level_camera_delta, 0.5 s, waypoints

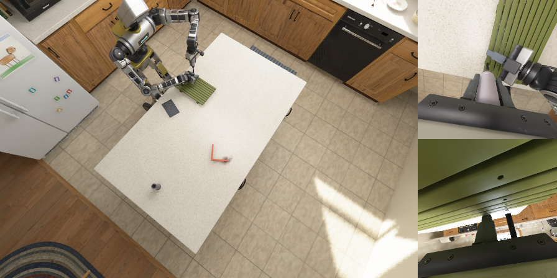R -56 1314 996, 59 57 58, -70 0 72, 0. L -89 1179 1022, 0 100 -1, -59 0 -81, 34. Base. Camera 1364, 3 95 30, 100 -4 0

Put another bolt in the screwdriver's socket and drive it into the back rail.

R500503500500500501500 L500499500500500500490 B500500500
